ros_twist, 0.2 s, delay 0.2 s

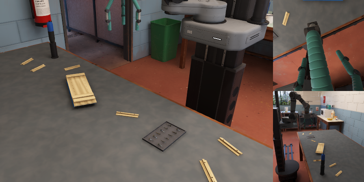R 341 -248 309, 1 2 -100, 30 -95 -2, 120. Base. Camera 1084 572 612, -62 -61 -49, -71 71 1

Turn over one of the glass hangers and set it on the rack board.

twist: {linear: {x: 0.042, y: 0.213, z: -0.014}, angular: {x: 0.07, y: 0.00, z: 0.64}}
gripper: {position: 0.120}
cmd_vel: {linear: {x: 0.000, y: 0.000}, angular: {z: 0.00}}
